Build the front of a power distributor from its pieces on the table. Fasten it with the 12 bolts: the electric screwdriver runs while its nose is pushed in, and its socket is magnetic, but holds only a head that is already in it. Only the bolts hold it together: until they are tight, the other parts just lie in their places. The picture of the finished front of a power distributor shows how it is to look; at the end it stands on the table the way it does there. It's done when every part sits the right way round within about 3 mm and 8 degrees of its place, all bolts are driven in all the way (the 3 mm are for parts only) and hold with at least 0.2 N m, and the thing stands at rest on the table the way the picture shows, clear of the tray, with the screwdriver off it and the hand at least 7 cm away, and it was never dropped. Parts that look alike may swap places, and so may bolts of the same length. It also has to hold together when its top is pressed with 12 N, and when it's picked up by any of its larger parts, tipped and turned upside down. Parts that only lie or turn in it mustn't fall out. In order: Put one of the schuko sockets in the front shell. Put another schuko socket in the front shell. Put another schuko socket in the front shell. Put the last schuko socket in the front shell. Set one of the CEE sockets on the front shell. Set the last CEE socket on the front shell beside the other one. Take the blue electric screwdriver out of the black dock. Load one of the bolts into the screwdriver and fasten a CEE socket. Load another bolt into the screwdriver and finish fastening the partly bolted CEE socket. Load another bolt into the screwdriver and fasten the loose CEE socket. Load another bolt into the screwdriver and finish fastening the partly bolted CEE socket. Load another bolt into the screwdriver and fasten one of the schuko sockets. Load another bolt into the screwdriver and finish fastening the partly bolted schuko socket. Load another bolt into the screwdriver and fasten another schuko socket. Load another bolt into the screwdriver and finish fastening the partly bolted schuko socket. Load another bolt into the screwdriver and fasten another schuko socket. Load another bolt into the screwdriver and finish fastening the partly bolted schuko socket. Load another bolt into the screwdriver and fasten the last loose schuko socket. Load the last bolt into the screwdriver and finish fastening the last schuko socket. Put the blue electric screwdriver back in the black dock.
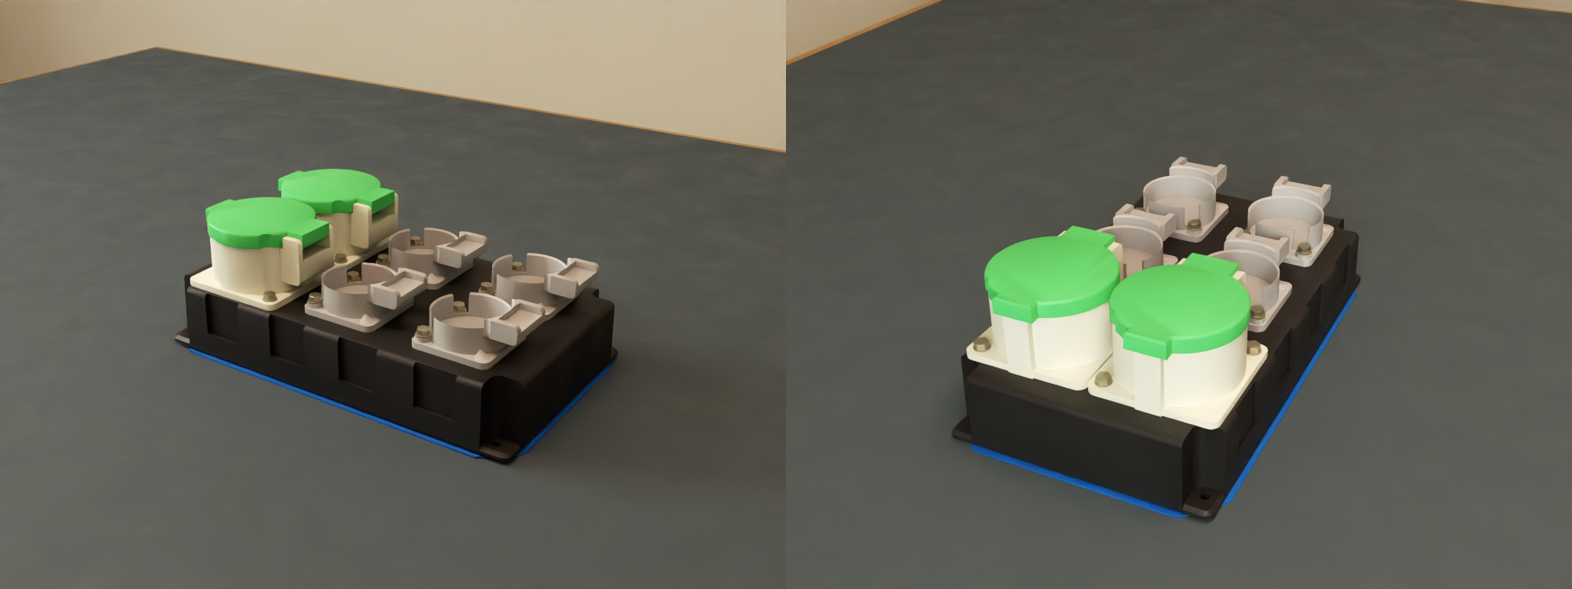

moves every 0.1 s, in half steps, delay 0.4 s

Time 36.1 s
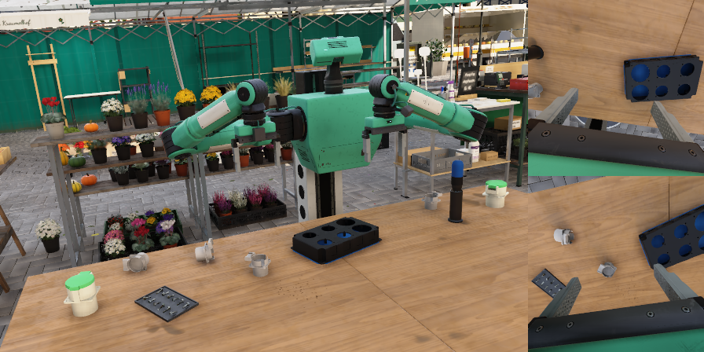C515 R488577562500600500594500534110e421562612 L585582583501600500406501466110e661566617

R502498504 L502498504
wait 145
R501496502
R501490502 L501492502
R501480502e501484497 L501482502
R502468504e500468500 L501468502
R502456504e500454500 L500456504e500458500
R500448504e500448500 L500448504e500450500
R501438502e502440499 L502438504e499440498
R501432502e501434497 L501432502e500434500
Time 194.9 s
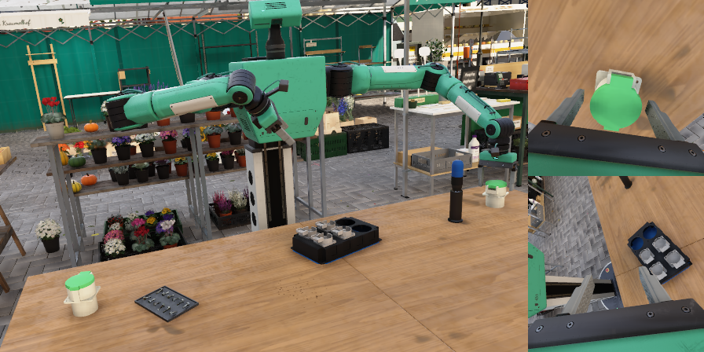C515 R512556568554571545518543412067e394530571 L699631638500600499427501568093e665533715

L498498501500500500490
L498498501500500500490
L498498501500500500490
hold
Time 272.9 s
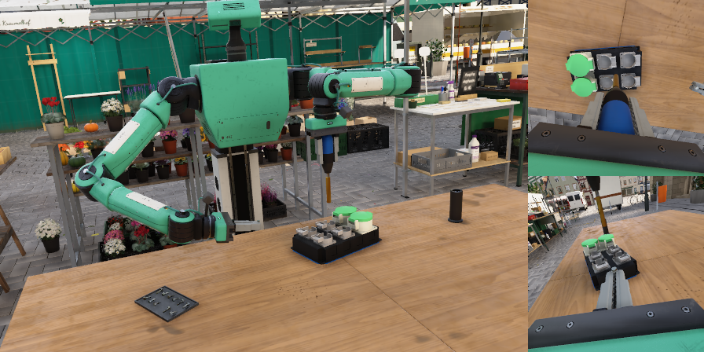C515 R486615544596515525526500403003e359583580 L536577563500600500406500466036e610527623

L399492467
L401490466498502501500
L405490465
L414494468
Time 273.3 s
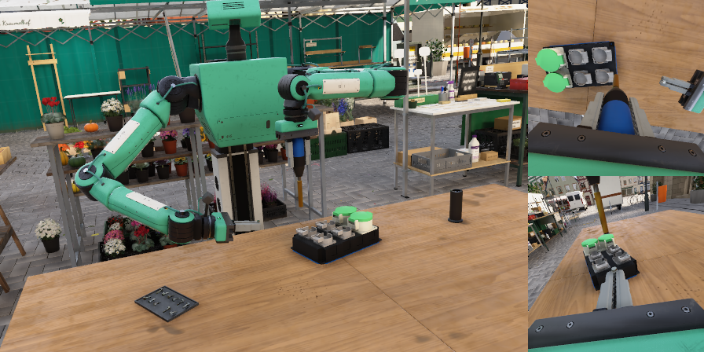C515 R486615544596515525526500403003e359583580 L515576555500600501406501466036e594526607

L435500477e433496471
L458506487
L484510495
L498508501500500500500
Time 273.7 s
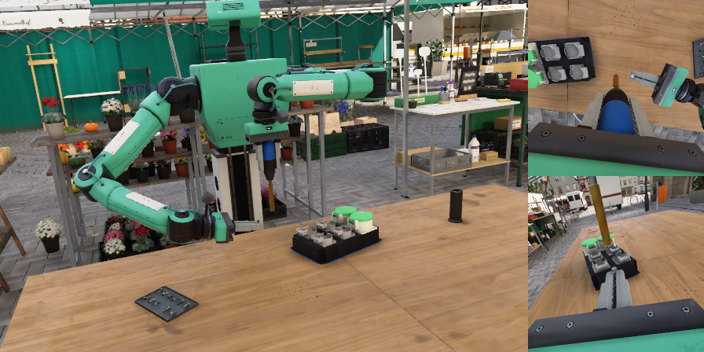C515 R486615544596515525526500403003e359583580 L494575547500600500406500466036e576525595

L504506503
hold
R499496503
L500496504
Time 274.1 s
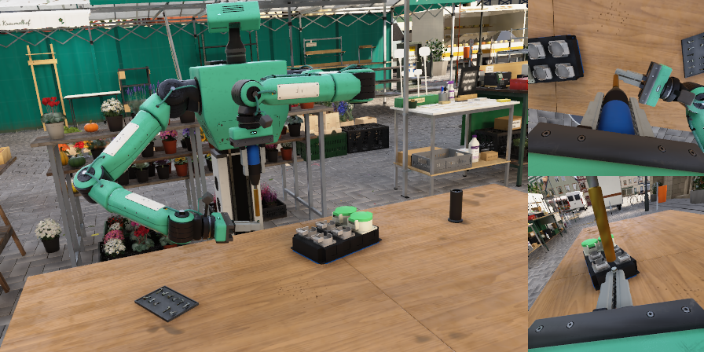C515 R486615544596515525526500403003e358584580 L486577544500600500406500466036e566525591

hold
L502496504
hold
hold
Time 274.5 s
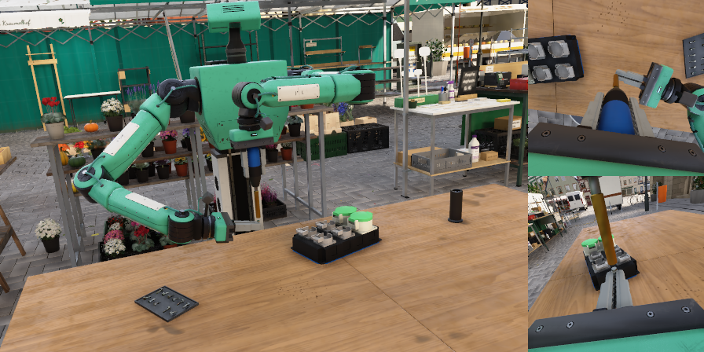C515 R486615544596515525526500403003e358584580 L486578544501600500406501466036e566526591

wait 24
L501498502
L499504503
L497510504
L499510503
L501508502
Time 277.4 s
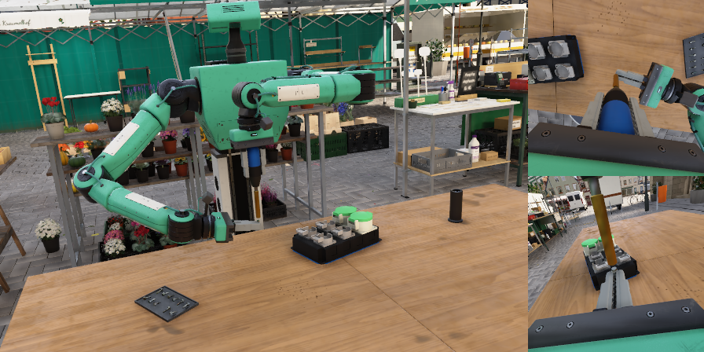C515 R486615544596515525526500403003e358584580 L486578544501600500406501466036e566526591

L502508504
L500508504
hold
hold
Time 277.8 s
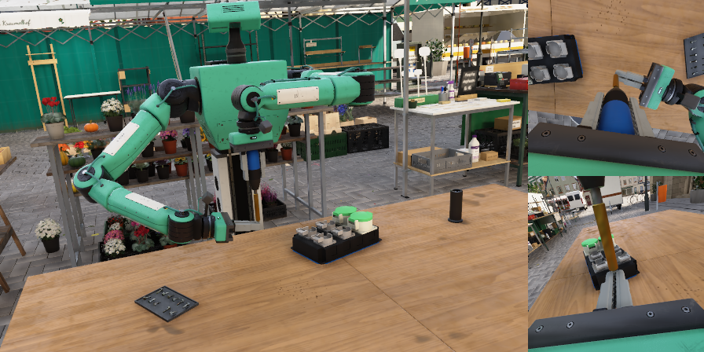C515 R486615544596515525526500403003e358584580 L486580544501600500406501466036e566527590

L499504503
hold
hold
hold
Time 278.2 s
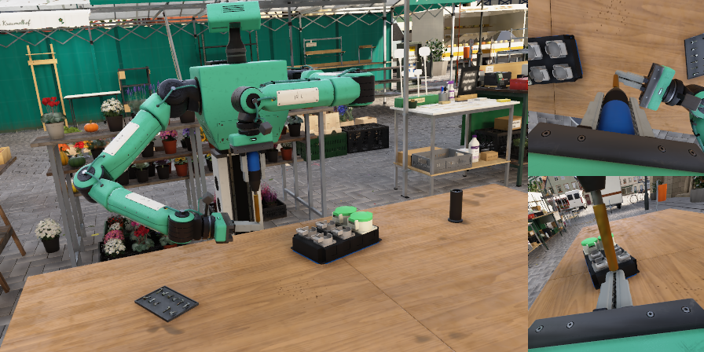C515 R486615544596516525526500403002e358584580 L486581544501600500406501466036e566528590

L502502504
L502504504
hold
hold
L502500504
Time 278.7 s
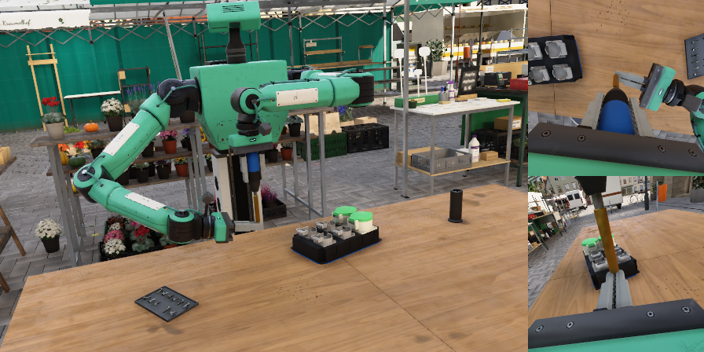C515 R486615544596515525526500403002e358584580 L485581544501600500406501466036e565528590

L500498504
hold
hold
hold
hold
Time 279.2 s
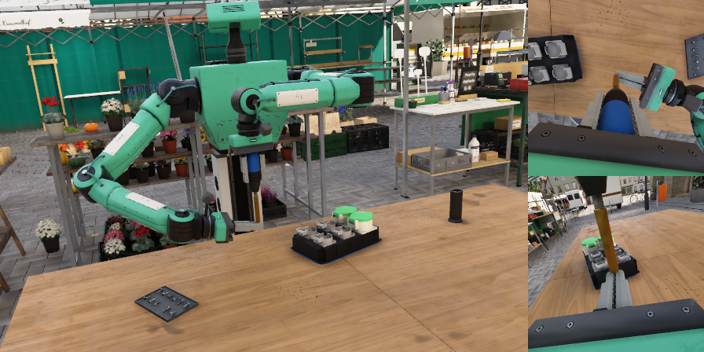C515 R486615544596515525526500403002e358584579 L486581544501600500406501466036e565528590

hold
hold
hold
hold
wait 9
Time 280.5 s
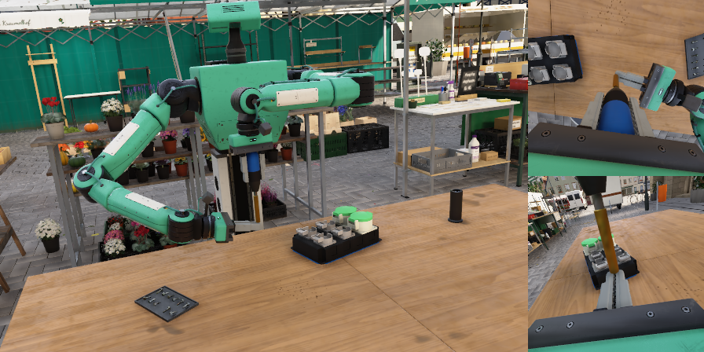C515 R486615544596515525526500403002e358584580 L486581544501600500406501466036e565528590

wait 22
R503498501499500498514
R503498501499500498511
R502498504
L502496504
R491498500 L502486504
R477494495 L502470504
R459500479491500509500 L512464514
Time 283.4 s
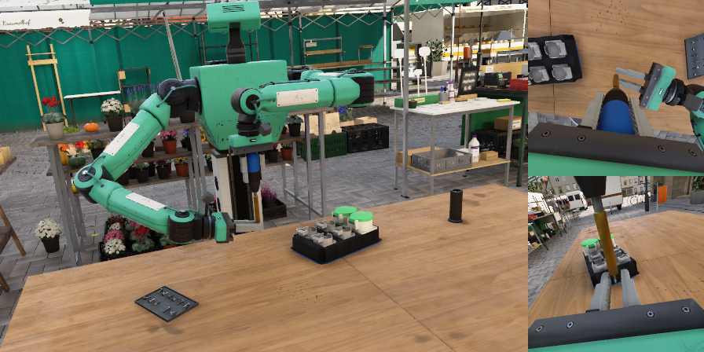C515 R486615544596515525526499403013e358584580 L485582544501600500406501466036e566528590

R445514462480496525500 L531468531
R437524444468492538500 L556482547
R431530433461490549500 L574496560e578498537
R429532430456486556496 L582510569
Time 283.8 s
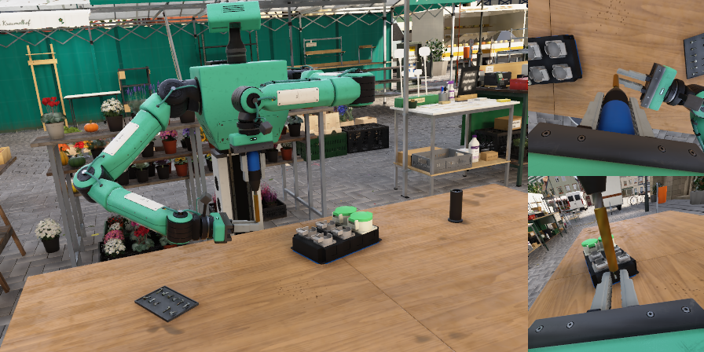C515 R484615543596515525526500403013e357584580 L486580544500600500406500466036e566527590

R428530432455482559500 L582512574
R430530436458478560500 L582514574501500497500
R428528437460476561500 L583514571
R427526435463472562500 L583514571e578506567
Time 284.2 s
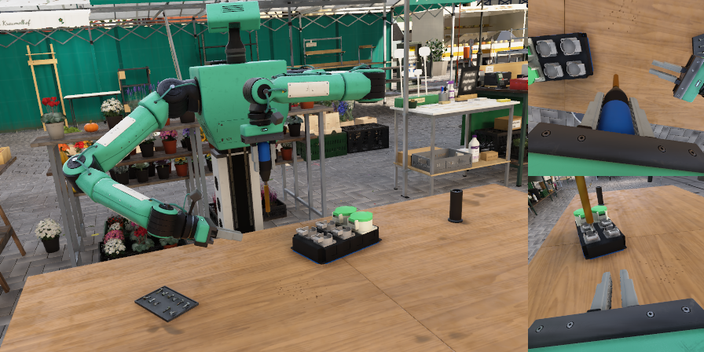C515 R471619532588542524532487406013e353572575 L495576552500600500406500466036e577526596

R426524431466470562500 L585514572
R425522430470468562500 L585512572
R421524427476470559500 L584516573
R432524435481474549500 L581516572
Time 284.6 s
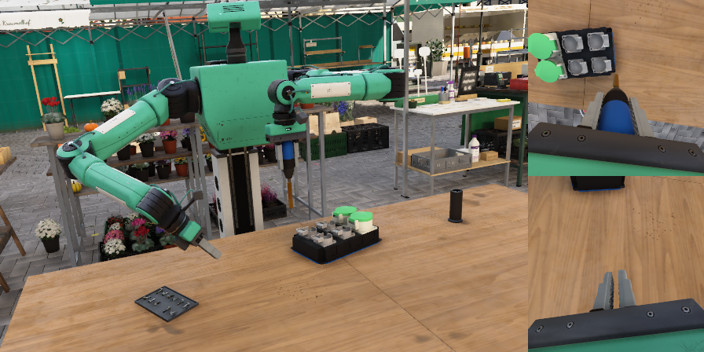C515 R456626518559579516553477418008e355561568 L512580566501600500406501467036e595528607

R450528455488482536500 L581522572e561508594
R473528476493490520500e530502484 L567532559
R490526494498496508500 L542546539501498497500
R499514498 L520548519
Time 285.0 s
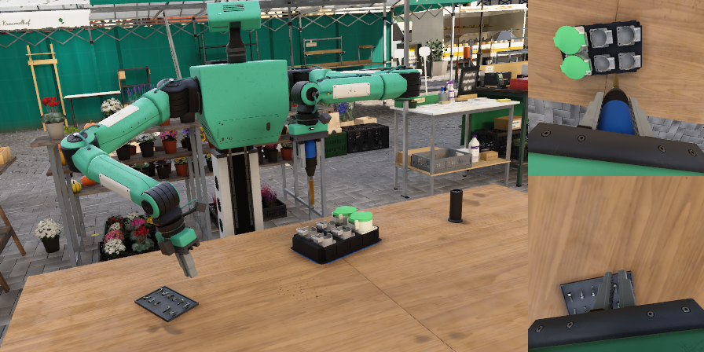C515 R440631503517598505576490436008e362555560 L529583581501600500406501466036e611530624

L505548509
L500528500
L499510503
hold
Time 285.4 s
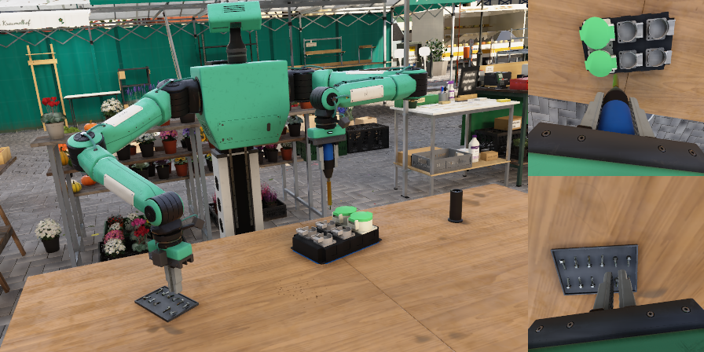C515 R433636495500600499582500443008e368554557 L543590592502600500406502466036e621531640

hold
hold
hold
hold
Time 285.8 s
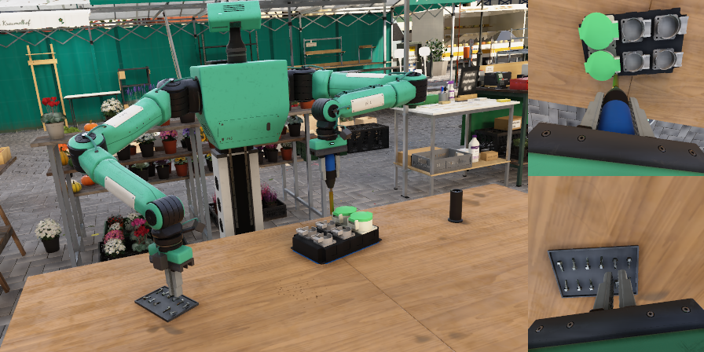C515 R433638496500600500582500443008e368555557 L544598593503600500406502466036e621535641

hold
hold
hold
hold
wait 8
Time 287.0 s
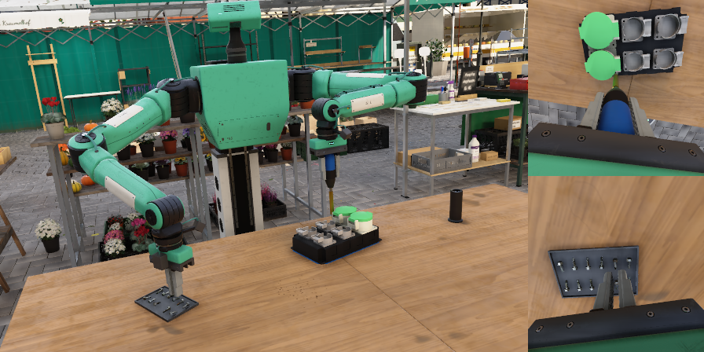C515 R433638496500600500582500443008e368555557 L544598593503600500406502466036e621535641

hold
R499502503500502500500 L501498502
R500510504500508500500 L503502501
R500520504500514500500 L504504500
R502524504500518500500 L503506501
R502522504500518500500 L501508502
R499516503 L499508503
R499512503 L498506501
